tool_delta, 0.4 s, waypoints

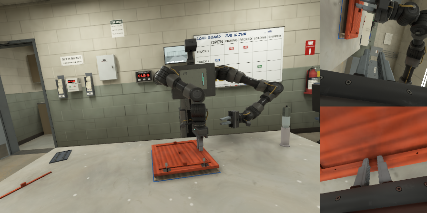R 186 373 770, 0 100 1, -9 -1 100, 17. L 379 292 946, -94 0 -33, 0 -100 1, 18. Base. Camera 428, -1 16 99, 100 9 0

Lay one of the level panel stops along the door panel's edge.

R501500501500500500483 L500500500500500500500
